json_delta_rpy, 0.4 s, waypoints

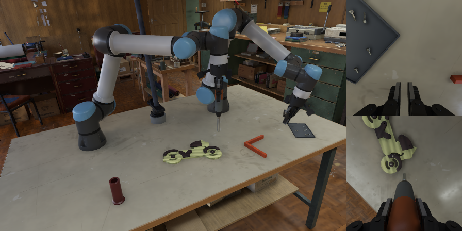R 449 148 1044, 1 0 -100, -80 60 0, 35. L 519 532 845, -24 -13 -96, 18 -98 9, 10. Camera 1285 -443 1445, -83 35 -44, 42 90 -7

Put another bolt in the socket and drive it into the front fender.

{"right": {"position": {"x": -0.1, "y": 0.0, "z": 1.2}, "rotation": {"roll": 0.0, "pitch": 0.0, "yaw": 0.1}, "grip": 0.01}, "left": {"position": {"x": 16.4, "y": 57.1, "z": -22.3}, "rotation": {"roll": 3.8, "pitch": 6.5, "yaw": 6.3}}}
